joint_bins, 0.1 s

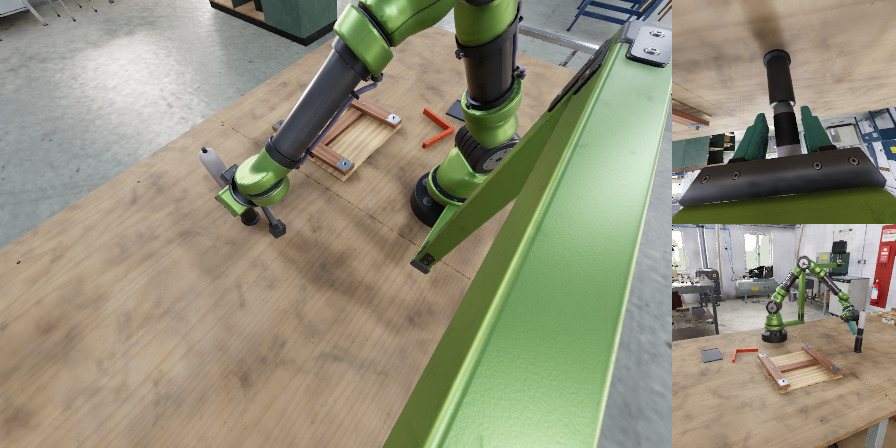R joints -50 29 9 105 -81 49 96, 371 351 116, 67 0 -74, -1 100 0, 46. Camera 19 449 527, 29 -37 -88, -79 -61 0

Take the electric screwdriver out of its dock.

129 129 128 127 128 127 127 126
